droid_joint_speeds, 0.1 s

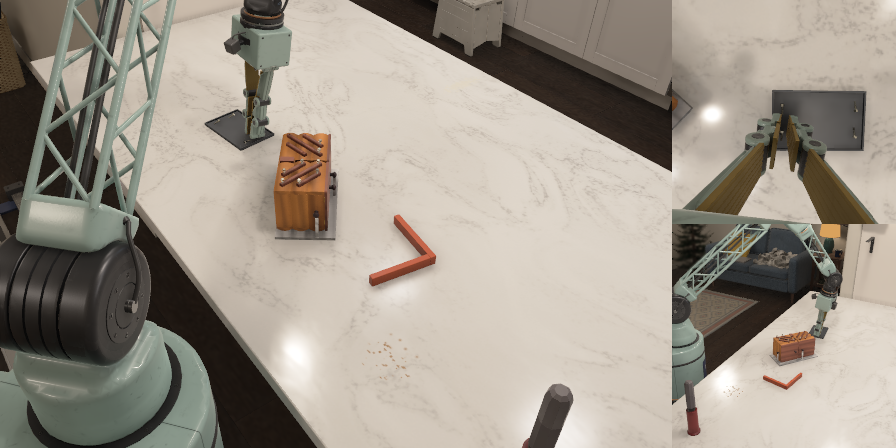R joints -3 44 99 9 44 36, 788 85 34, -12 11 -99, 65 76 1, 11. Torso joints 11. Base. Camera -384 -426 822, 73 20 -65, 26 -97 0

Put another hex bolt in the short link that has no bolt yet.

[-0.01, 0.01, -0.01, 0.00, 0.00, 0.01, 0.94, 0.000, 0.000, 0.000, 0.00]
